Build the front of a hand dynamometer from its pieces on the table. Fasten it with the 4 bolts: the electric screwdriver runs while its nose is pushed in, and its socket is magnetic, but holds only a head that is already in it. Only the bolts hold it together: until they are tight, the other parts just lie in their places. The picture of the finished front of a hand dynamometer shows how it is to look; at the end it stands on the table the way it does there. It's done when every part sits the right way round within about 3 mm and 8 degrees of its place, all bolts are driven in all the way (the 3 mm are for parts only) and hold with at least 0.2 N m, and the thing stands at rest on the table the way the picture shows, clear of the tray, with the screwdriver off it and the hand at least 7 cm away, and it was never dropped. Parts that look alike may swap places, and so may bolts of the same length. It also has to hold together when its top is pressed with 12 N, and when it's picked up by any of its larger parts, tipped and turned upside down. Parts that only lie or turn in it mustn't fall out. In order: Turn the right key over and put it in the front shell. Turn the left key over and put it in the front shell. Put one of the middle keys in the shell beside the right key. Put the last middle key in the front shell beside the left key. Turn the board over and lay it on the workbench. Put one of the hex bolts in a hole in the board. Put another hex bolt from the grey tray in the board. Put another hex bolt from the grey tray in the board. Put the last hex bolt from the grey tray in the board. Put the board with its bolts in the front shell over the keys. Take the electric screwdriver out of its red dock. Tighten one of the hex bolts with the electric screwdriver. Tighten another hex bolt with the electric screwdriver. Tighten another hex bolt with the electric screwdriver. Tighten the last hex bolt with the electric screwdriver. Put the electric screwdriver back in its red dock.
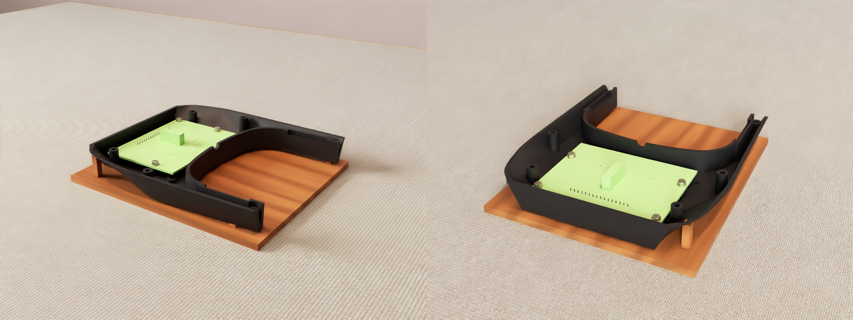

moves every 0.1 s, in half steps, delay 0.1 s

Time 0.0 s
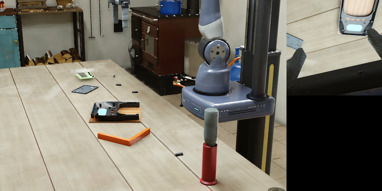C518 R479574688500600500535500407110e563511697

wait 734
R500502503
R500510507501500496500
R501524516504500491500
R500542527506500485500
R500558537508500479460
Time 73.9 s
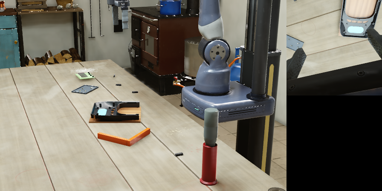C518 R479579692507600502535500407110e559511697

R500572544510502473460
R501580550511502471460
R500584554512500469460
R501584553512500469460
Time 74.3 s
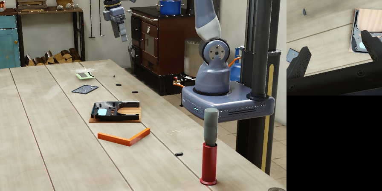C518 R479596702528595510535500406077e544515698

R505588554512502469460
R509586551511500471466
R511586553512500469500
R512580551512500469500
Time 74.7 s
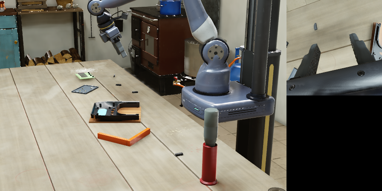C518 R481615713549585518534500406041e525524700

R515580553511500471500
R514576552511500471500
R515578551511502471500
R515576548511502471500
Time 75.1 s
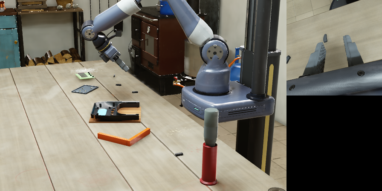C518 R483631723566572523534500406034e509538705

R517574545510500473500
R516564536509500477500
R511550525506500485500
R507532515504500491500
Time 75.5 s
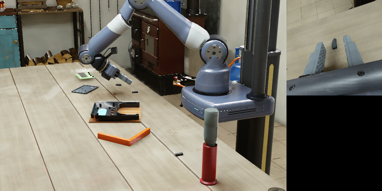C518 R487647733579555527533500405034e497553709

R502514507
R502504501
hold
R503498500
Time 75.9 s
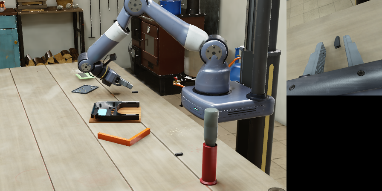C518 R487649734580553528533500405034e496555710

hold
hold
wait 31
R502500501500500500486
R502502501
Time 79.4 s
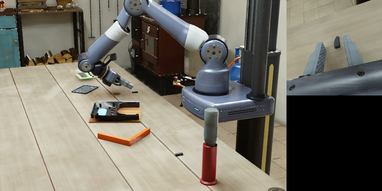C518 R487649734580553528533500406030e496555710

R506506502
R510512503500498500500
R514514505
R515516506
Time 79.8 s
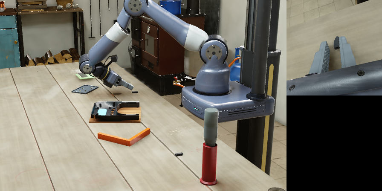C518 R489652735580553528534500406020e496556710

R515516506
R512514504
R509510501
R506508502
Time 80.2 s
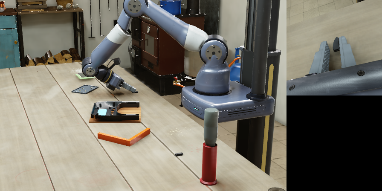C518 R491655735580553528534500406020e495557711

R503504502
R503502502
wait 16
R502502501500500500497
hold
hold
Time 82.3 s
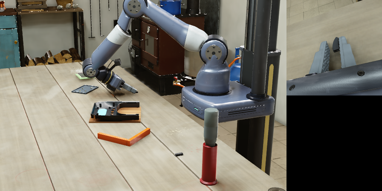C518 R491655735580553529534500406018e495557711

R504502501500500500497
hold
R504502501500500500497
hold
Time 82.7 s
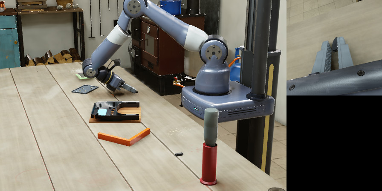C518 R491655735580553529534500406012e495557711

R503502500500500500497
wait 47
R503496500
R501490498
R498478496499500502500
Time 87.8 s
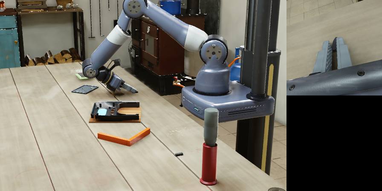C518 R491655735580553529534500406012e495556711

R494466495495498504500
R485454487485498507500
R476448472476496509500
R466448458465494517500
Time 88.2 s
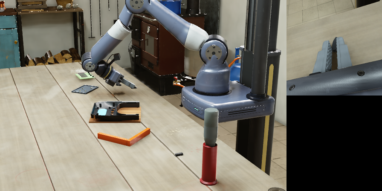C518 R489647733578558525535494406012e500549709

R457452444453492523500
R452460437446490527500
R452468437446488530500
R452480437446486533500
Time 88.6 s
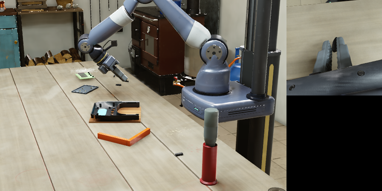C518 R477637719562578504547467418012e507539708

R448492435445486534500
R445500433446486537500
R442502433449484539500
R444506434452484539500
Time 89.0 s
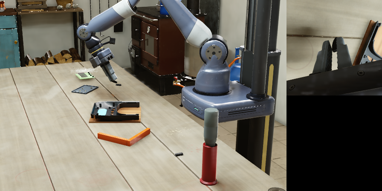C518 R467636706543588480564455438012e511536708

R446508435452484542500
R446512435454484546500
R446514435456484547500
R447526437457486548500
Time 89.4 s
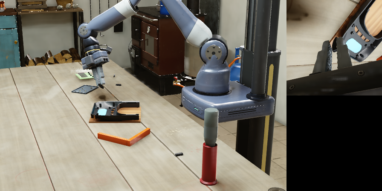C518 R455637692519586453584461463012e510537709

R448542439459488549500
R449552441462488549500
R455556443467490545500
R464546454476494537500
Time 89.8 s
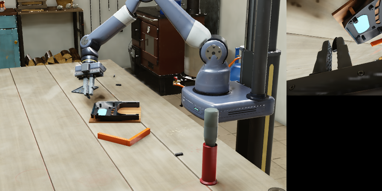C518 R443646679496572431597486480012e503545710

R477532471484496525500
R488518486491498513500
R496508495496500505500
hold
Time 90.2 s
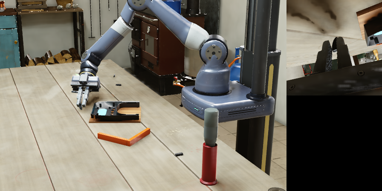C518 R438652673488563423599500484012e499550710

hold
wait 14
R502500501
R502504501
R500506503
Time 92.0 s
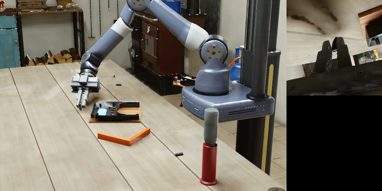C518 R438653673487563424599500484012e499551710

R502506504
R502504507503500500500
R503502510508500499500
R503500510516500499500
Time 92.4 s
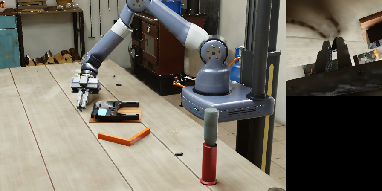C518 R438654674488565425599500484012e499551710

R501500508522500497500
R501500508529500494500
R500502510534500495500
R503502510534500495500
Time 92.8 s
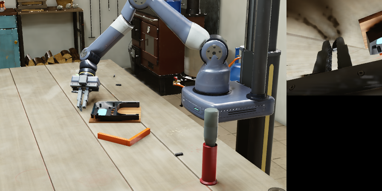C518 R439654676491579440599499484012e501546706

R502502507534500495500
R502502507535500496500
R501504508535500496500
R501506506535500496500
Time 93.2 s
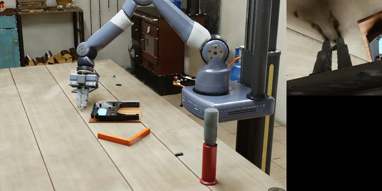C518 R439655678494592462599500484012e504543700

R502506504535500496500
R502506504534500495500
R502506504532500494500
R500504503531500495500
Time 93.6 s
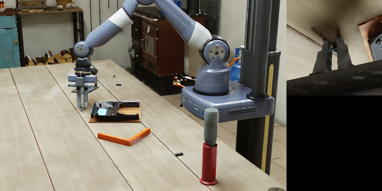C518 R439656679498599486599500484012e504543693

R502504501525500496500
R502502501517500497500
R502502501508500499500
R502500501503500500500
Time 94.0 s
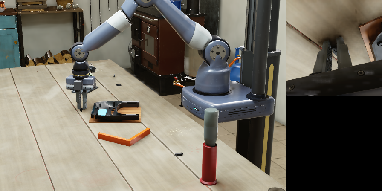C518 R439657679500600499599500484012e503544689

hold
hold
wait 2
R503500500500500500509
hold
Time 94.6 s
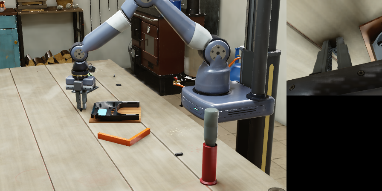C518 R439657679500600500599500484019e503544689

hold
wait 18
R502496501
R502494501500502500500
R500494500500510500500
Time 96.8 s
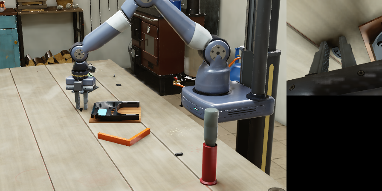C518 R439657679500600500599500483021e503544689

R501492498500520500517
R501492496500532500500
R502492494500542500500
R502494494499550502500
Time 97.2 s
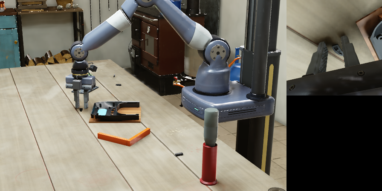C518 R439655678500600500592500462038e504543688

R502496494499556502500
R502498494498558499500
R500496493498558499500
R499496494499558502500
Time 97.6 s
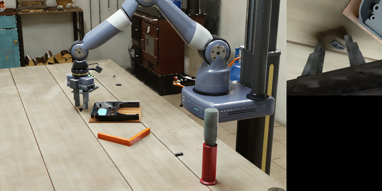C518 R439655677500600499567499426038e504543688

R499496494499558502500
R502496494499552502500
R504496495500546500500
R505498496500536500500
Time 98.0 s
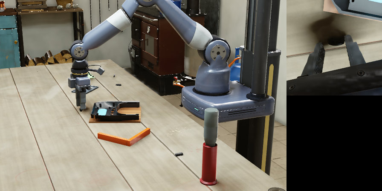C518 R439654675499600499533500406038e505543687

R504498498500524500500
R503498500500512500500
hold
hold
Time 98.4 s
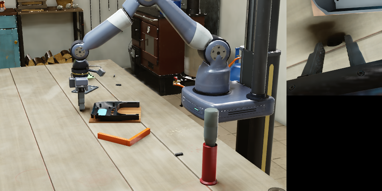C518 R439654675499600499522500402038e505543687

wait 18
R500500500
R499502502500500500496
R499504502
R499506502501498498500
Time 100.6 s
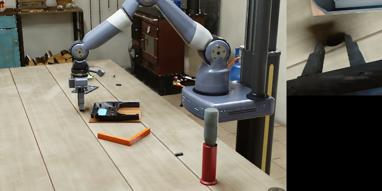C518 R439655675499600499522500402034e504543687

R499506502
R499504502
R502502501500500500500
R502502501
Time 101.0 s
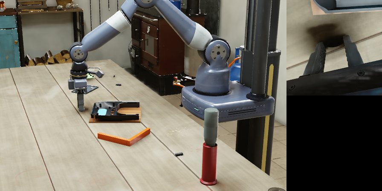C518 R438656675500600500523500403034e503544686

hold
hold
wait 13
R504498501
hold
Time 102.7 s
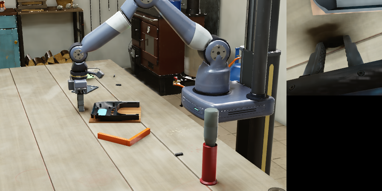C518 R439657675500600500523500403034e503544686

hold
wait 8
R502498501500500500497
hold
R500498500500500500497
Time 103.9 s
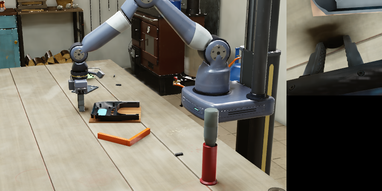C518 R439656675500600500523500403031e503544686

hold
R502498501500500500497
hold
hold
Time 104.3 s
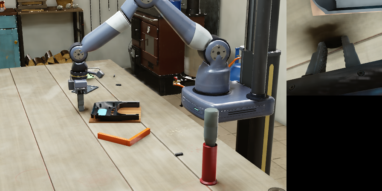C518 R439656675500600500523500403028e503544686

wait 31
R503496500
R504488498
R508472496
R517454490500498500500
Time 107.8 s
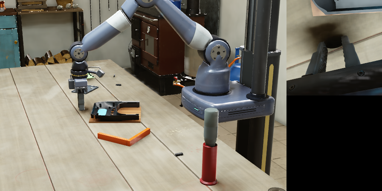C518 R439654674500600500523500403028e505543686

R531442481500494500500
R547438470500490500500
R560444459500488500500
R572458449500488500500
